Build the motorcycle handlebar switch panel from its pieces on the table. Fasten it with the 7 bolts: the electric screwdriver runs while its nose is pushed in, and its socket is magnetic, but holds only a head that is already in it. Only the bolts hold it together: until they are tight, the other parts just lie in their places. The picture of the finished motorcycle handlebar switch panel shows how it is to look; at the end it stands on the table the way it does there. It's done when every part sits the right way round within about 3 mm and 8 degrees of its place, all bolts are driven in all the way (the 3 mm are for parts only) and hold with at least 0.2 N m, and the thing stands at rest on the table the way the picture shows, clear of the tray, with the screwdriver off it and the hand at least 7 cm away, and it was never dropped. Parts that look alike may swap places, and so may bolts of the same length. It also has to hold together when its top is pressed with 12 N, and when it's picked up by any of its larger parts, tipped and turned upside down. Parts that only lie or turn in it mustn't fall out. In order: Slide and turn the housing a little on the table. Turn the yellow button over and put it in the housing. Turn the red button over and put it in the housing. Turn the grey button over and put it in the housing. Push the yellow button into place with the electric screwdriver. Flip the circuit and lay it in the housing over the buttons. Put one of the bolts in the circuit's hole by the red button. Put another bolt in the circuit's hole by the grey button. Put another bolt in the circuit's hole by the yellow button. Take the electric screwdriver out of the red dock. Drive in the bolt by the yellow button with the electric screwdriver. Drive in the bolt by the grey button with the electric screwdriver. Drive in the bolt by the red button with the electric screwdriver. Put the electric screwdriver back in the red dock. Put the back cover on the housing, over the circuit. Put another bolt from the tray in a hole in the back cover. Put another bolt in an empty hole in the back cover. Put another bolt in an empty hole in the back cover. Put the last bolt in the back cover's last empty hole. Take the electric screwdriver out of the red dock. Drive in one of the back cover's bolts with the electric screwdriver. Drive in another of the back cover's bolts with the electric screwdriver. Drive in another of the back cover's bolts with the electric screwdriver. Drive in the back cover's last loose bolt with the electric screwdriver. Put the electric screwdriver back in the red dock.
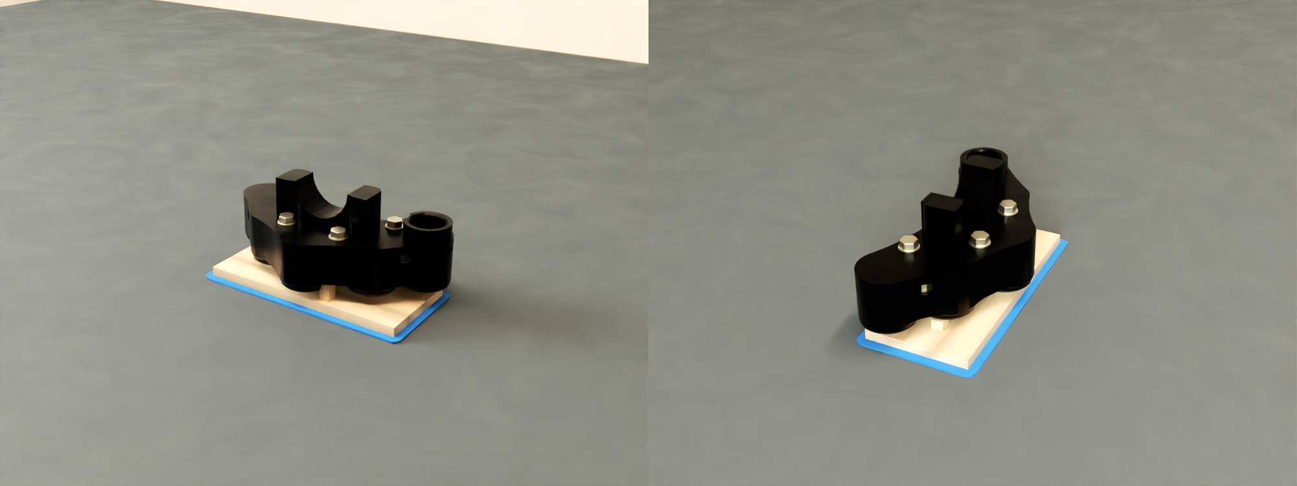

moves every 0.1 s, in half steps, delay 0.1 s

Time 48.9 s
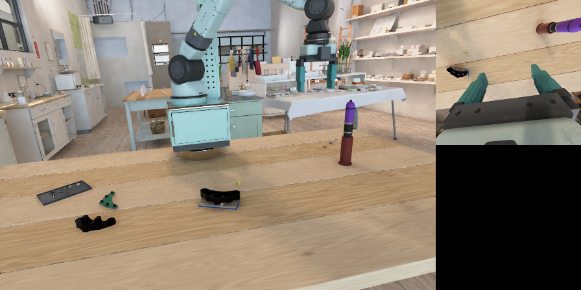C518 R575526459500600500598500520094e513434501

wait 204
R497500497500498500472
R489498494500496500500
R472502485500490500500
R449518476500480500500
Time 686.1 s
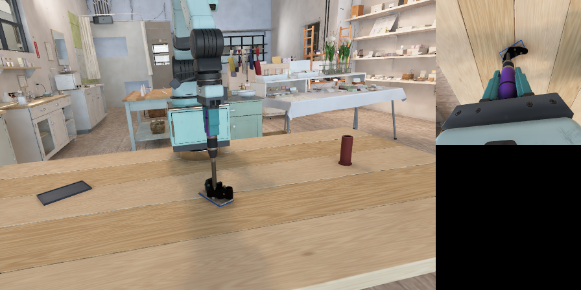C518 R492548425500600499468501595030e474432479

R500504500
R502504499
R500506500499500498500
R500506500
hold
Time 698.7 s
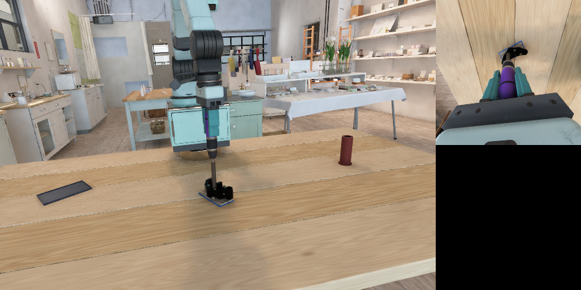C518 R492549425500600500465500594030e473432479

R499478498
R506472500
R518472501500502500500
R529480503500504500500
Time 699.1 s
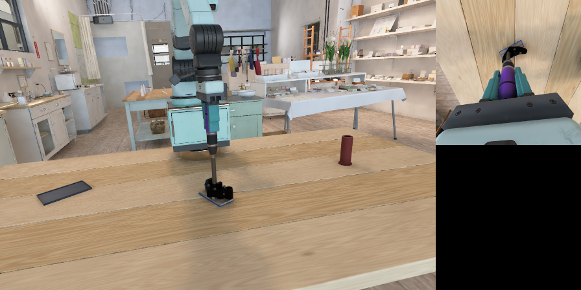C518 R493544425500600500466500594030e473430482

R534492503500504500500e522500506
R530502505
R521508504500502500500
R512512502
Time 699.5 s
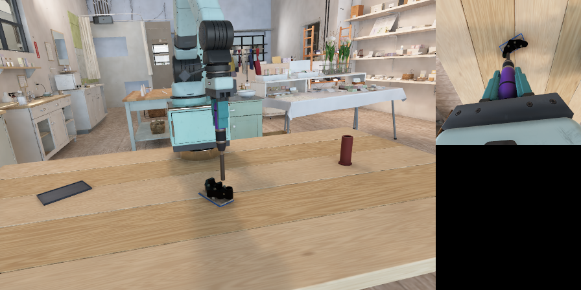C518 R499545426500600500468500595030e477430482

R504516500
R502514499
R500508500
R500504500
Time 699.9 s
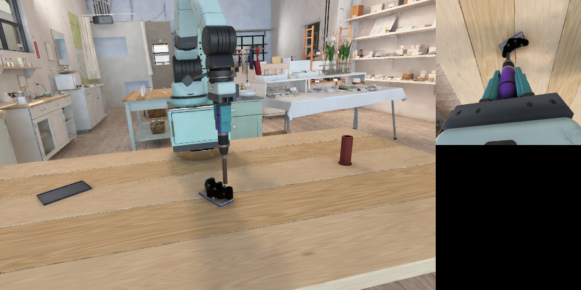C518 R500547426500600500468500595030e478432480

hold
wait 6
R498498501
R494500502
hold
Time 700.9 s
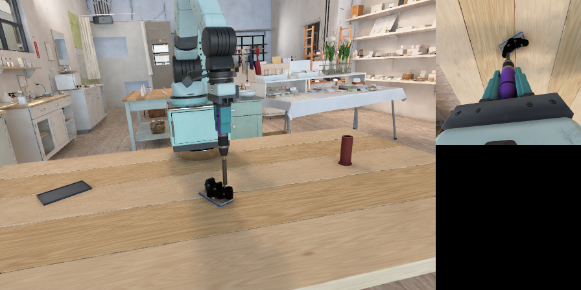C518 R499548426500600500468500595030e478432480

R498502501
R500502500
R500504500
hold
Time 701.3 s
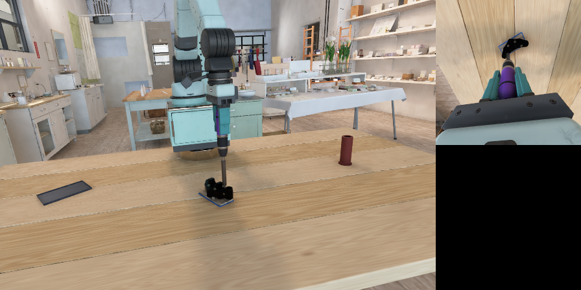C518 R499548426500600500468500595030e478432480

R500502500
hold
R500502500
R501502502
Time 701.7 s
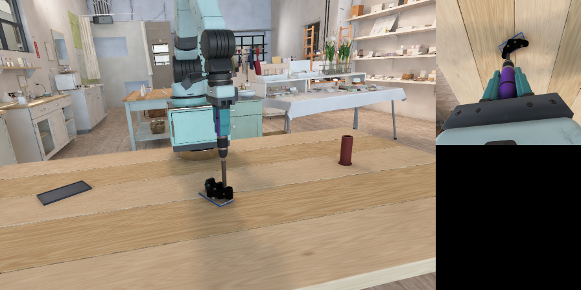C518 R499549426500600499468501595030e478432480

R501502502
R501502502
R501504502
R501506502
R502506499
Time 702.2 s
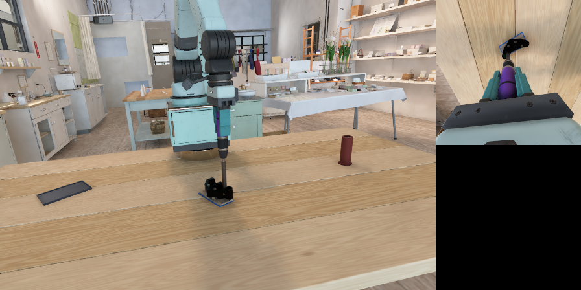C518 R499549426500600499468501595030e478432480

hold
R502506499
R500506500
R500506500
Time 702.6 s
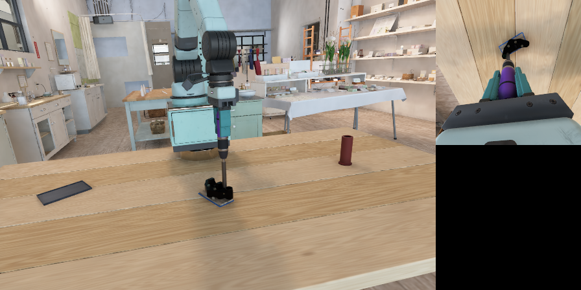C518 R499550426499600499468500595030e478433479

R500506500
R501508502
hold
hold
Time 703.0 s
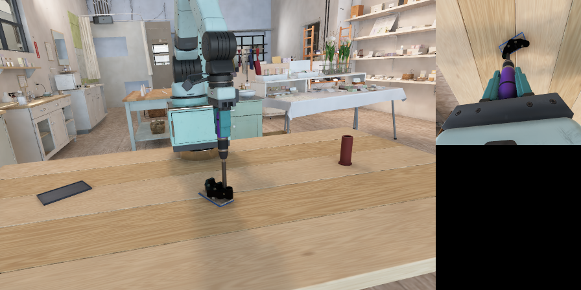C518 R499550426499600499468500595030e478433479

hold
R498508501
hold
R500508500
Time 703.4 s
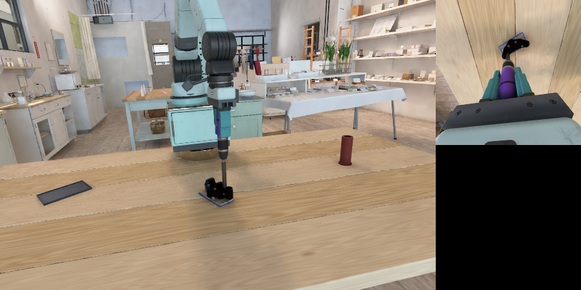C518 R499550425500600500468500595030e478433479

hold
hold
hold
hold
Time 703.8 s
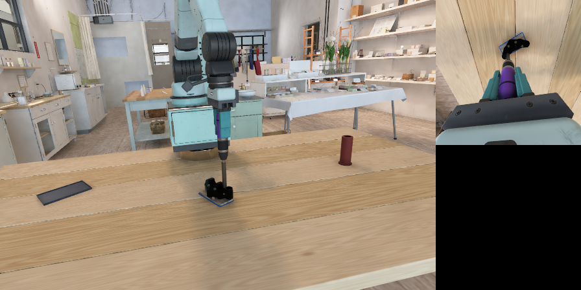C518 R499551425499600500468500595030e478433478

hold
R500508500
hold
hold
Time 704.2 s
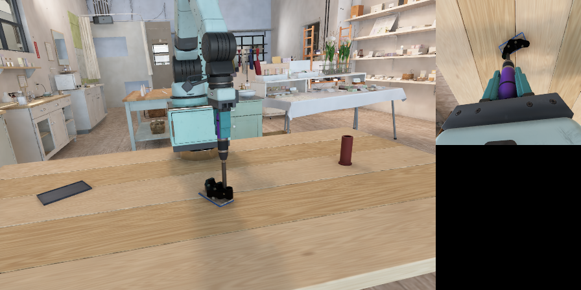C518 R499551425499600500468500595030e478433478

hold
R501508502
hold
R501508502
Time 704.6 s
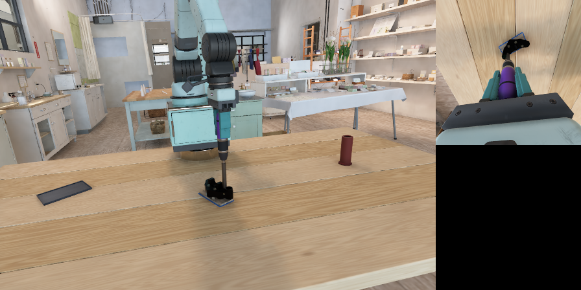C518 R499551425499600500468500595030e478433478

R500508500
hold
R500508500
hold
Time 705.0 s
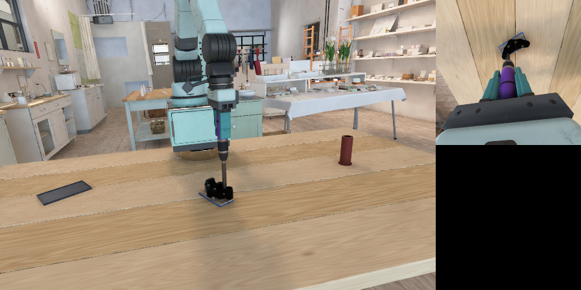C518 R499551425499600500468500595030e478433478

hold
hold
hold
hold
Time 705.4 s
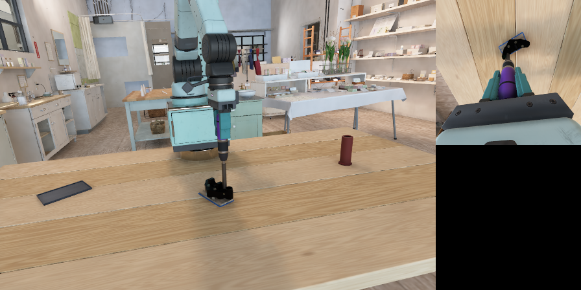C518 R499551425499600500468500595030e478434478

hold
hold
hold
hold
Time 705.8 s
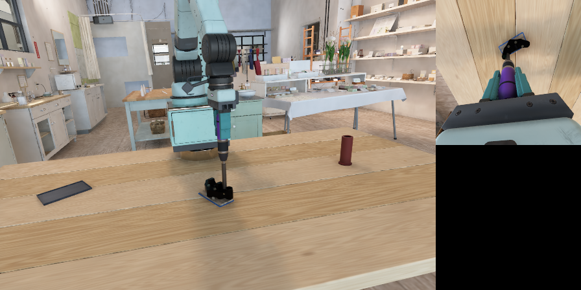C518 R499551425499600500468500595030e478434478

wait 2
R498504501499498498500
R499500503499494498500
R499498503500494500500
R501498502
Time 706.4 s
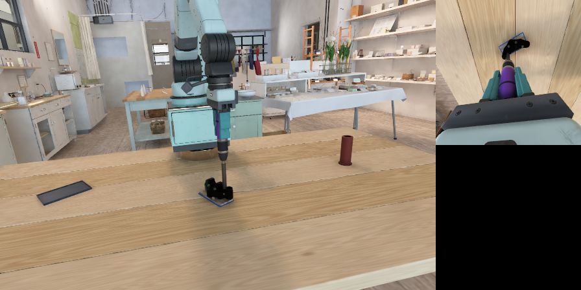C518 R499551426500600499466501594030e478433478

R500496500502498499500
R500494500
R500490500
R501486502
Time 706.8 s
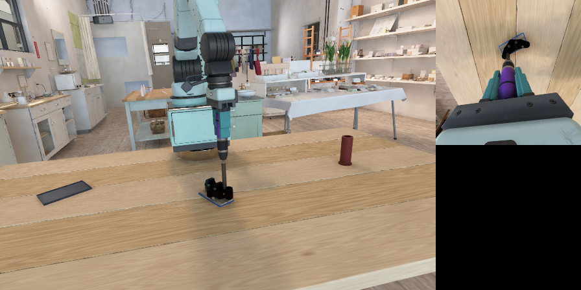C518 R499550425500600500465500594030e477433479

hold
hold
R499498498
hold
R500498500
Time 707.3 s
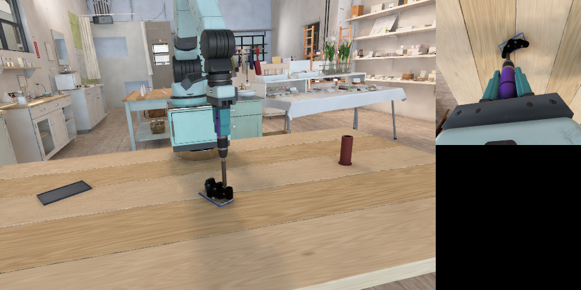C518 R499549426500600500465500594030e477432479

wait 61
R500496500
R500484500
R502468499
R510450504
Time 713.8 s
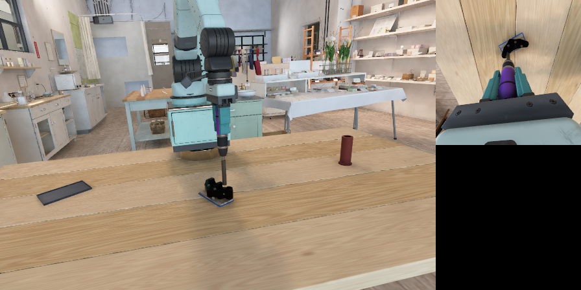C518 R499546426500600500465500594030e477431481

R524440512
R555450527
R580466541500502500500
R593474548
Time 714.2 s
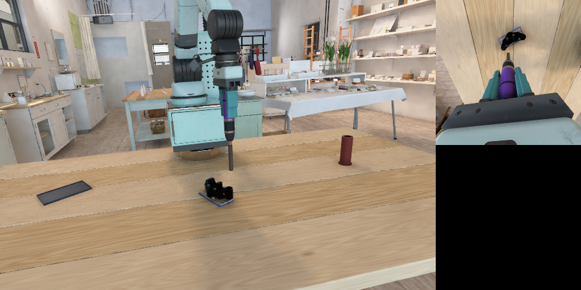C518 R512536432500600500466500594030e480427488

R590474545
R595472547
R597474551
R596476549500502500500
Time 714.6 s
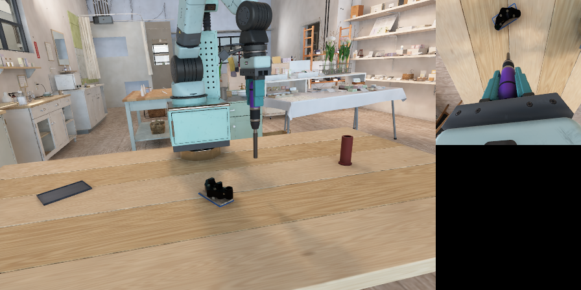C518 R532530442500600500466500594030e486426493

R593478548
R595482547
R598482548
R597484546
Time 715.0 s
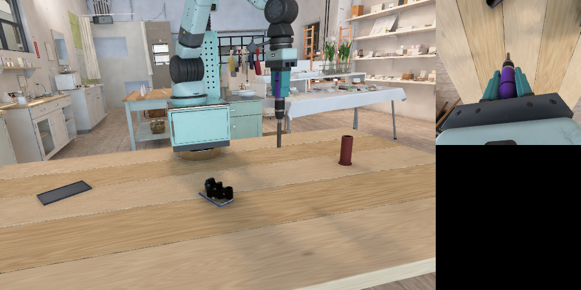C518 R552527451500600500467500594030e495427495

R597486546e551516513
R600486547500502500500
R601488549
R598492548
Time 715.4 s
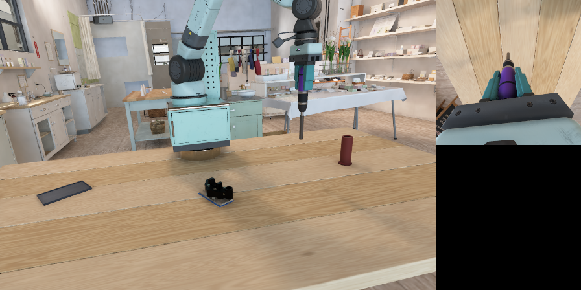C518 R570524460499600500467500595030e506431497

R596496549
R596498549
R596498549499502498500
R597500551
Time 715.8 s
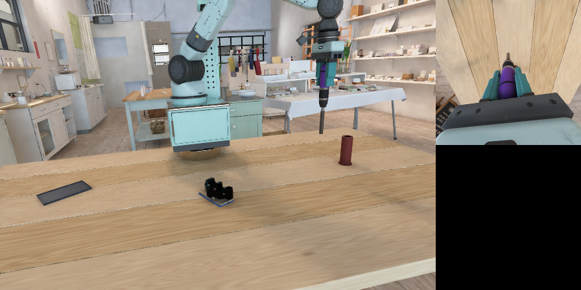C518 R593524471500600500468500595030e519439499

R592500549
R589500548
R585500543
R568506534
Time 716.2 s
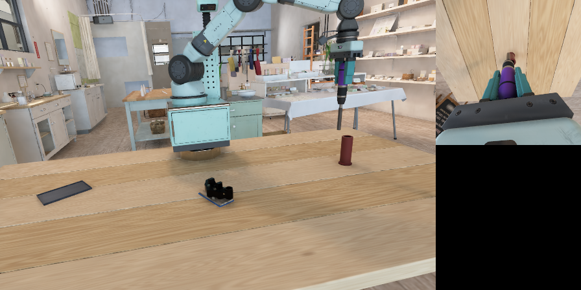C518 R609524480500600500468500595030e532451502

R547512526
R528516515
R514514507
R504508500
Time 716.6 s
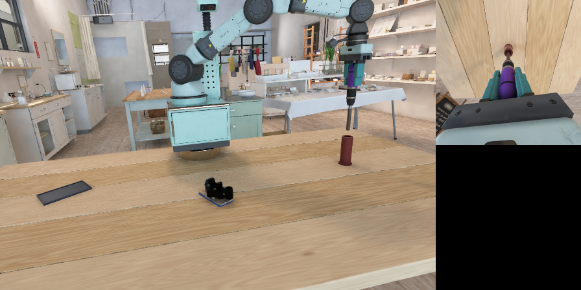C518 R616527483500600500468500595030e538457504

R500502500
hold
hold
hold
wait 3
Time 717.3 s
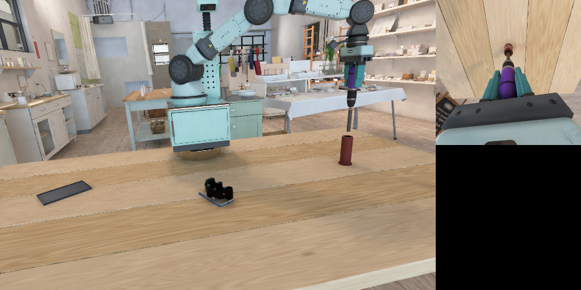C518 R616528483500600500468500595030e538457504

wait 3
R500504500
R499516503
R499532503
R500548500
R499558498
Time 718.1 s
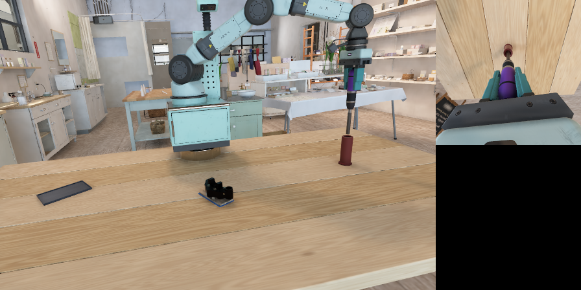C518 R616533484500600500468500595030e538459504

R499560498
R500554500
R499548503
R497542503
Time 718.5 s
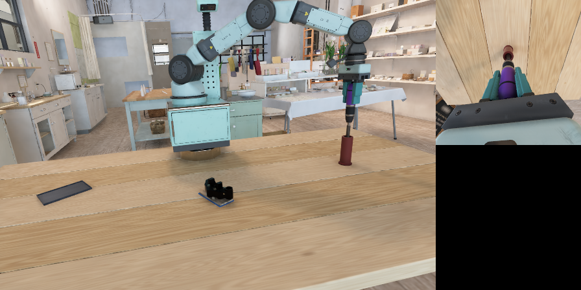C518 R616545483500600500468500595030e540462502

R498536501
R499530498
R499524498
R499518498
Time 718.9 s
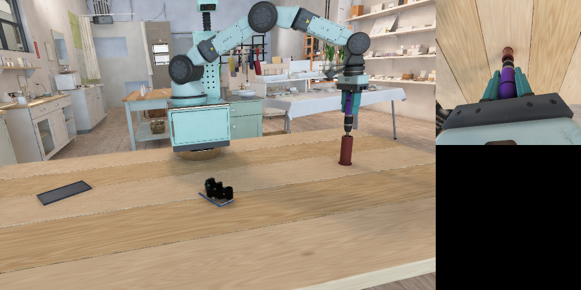C518 R616553484500600500468500595030e541465502

R500516500
R500514500
R500514500
R500510500
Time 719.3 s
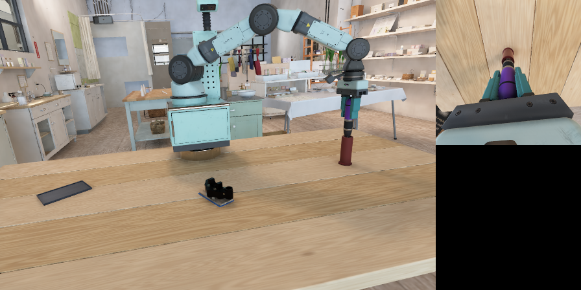C518 R616556483500600500468500595030e542467502

R500508500
R500504500
hold
hold
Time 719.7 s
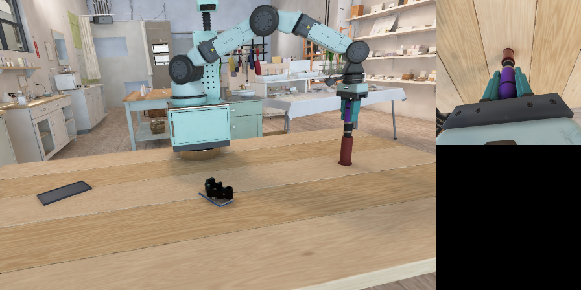C518 R616558483500600500468501595030e542467501

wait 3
R500500500500502500526
hold
R500500500
hold
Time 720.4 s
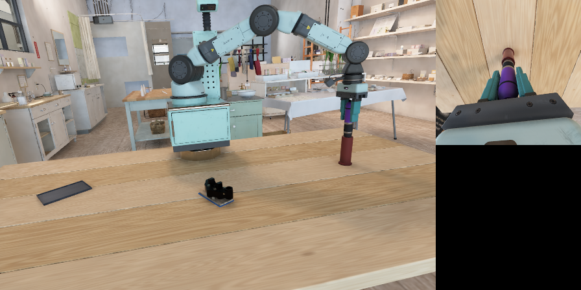C518 R616558483501600499469501595049e542467501

hold
hold
R500498500
R500488500
R500472500
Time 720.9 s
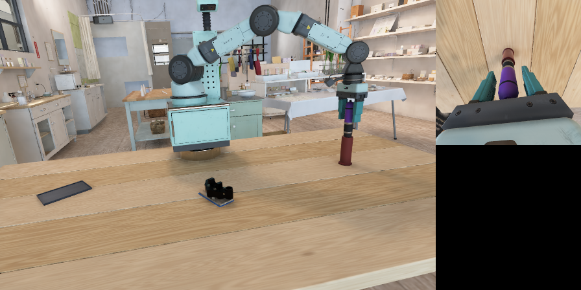C518 R616558483500600499469501595056e542467502

R503448501
R503428501
R501424502
R500432500
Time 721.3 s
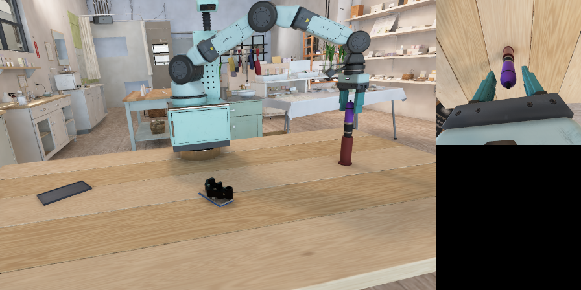C518 R616544484501600499469501595056e540461503

R500444500
R500454500
R500468500
R500480500
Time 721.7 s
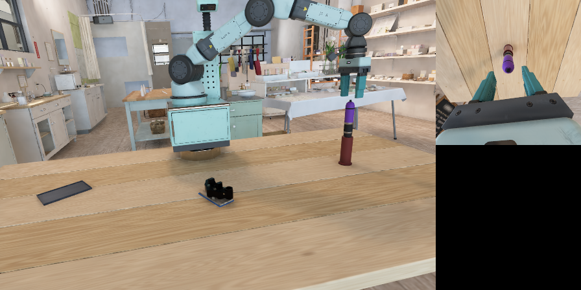C518 R616535483501600499469501595056e538458503

R500492500
hold
hold
hold
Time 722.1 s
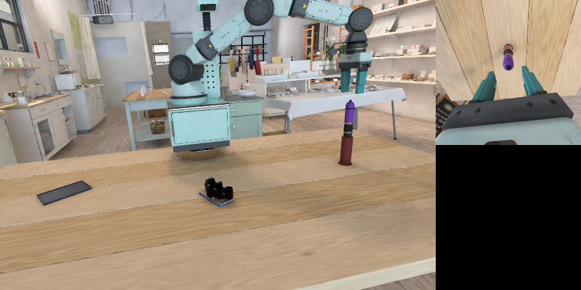C518 R616533483501600500469501595056e538458504

hold
hold
hold
hold
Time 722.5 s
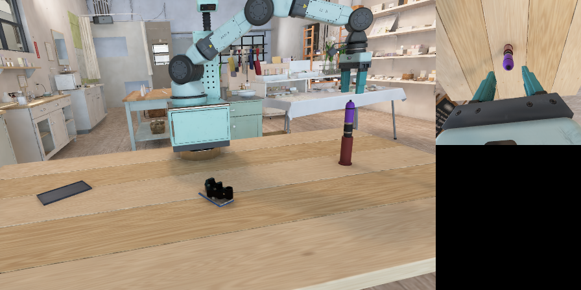C518 R616533483500600500469501595056e538458504

hold
hold
hold
hold
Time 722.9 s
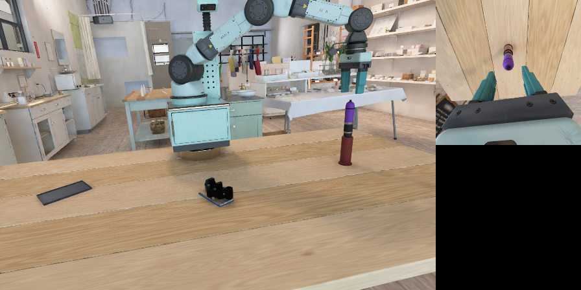C518 R616533483500600500469501595056e538458504

done
